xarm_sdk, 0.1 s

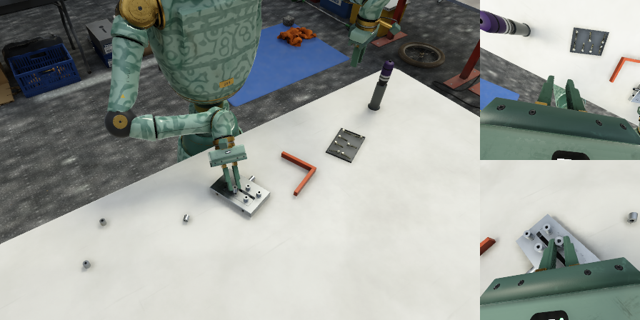R 474 -178 47, 72 -21 -66, -26 -97 2, 15. L 400 361 267, 0 0 -100, 30 -95 -1, 24. Base. Camera 1048 -539 911, -56 37 -74, 55 83 0
right.set_servo_cartesian([474.0, -178.1, 47.1, 178.6, -48.4, -14.1])
right.set_gripper_position(118)
left.set_servo_cartesian([400.1, 360.6, 266.9, -179.7, 0.1, 17.3])
left.set_gripper_position(187)
base.move(0.0, 0.0, 0.0)

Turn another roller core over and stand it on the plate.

right.set_servo_cartesian([473.8, -178.8, 42.7, 178.7, -48.3, -14.1])
right.set_gripper_position(1)
left.set_servo_cartesian([400.0, 360.5, 266.9, -179.7, 0.1, 17.3])
